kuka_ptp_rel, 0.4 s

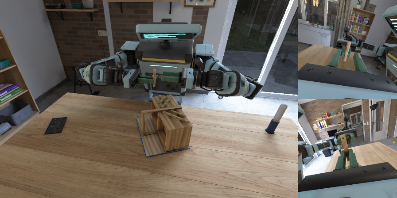R joints 113 45 -73 107 -24 31 116, 499 -9 1140, 1 100 0, 100 -1 0, 12. L joints 107 46 -60 106 147 -40 -54, 500 47 1167, 0 -100 -1, -100 0 0, 40. Torso joints 365. Base. Camera 1154 114 1468, -82 -18 -54, -21 98 0

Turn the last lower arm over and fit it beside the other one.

R: PTP_REL {A1 0.15, A2 0.02, A3 0.00, A4 0.03, A5 0.00, A6 -0.01, A7 0.10}
R: GRIP(8.4)
L: PTP_REL {A1 -0.08, A2 -1.97, A3 0.11, A4 0.33, A5 -2.38, A6 1.63, A7 2.04}
L: GRIP(29.5)
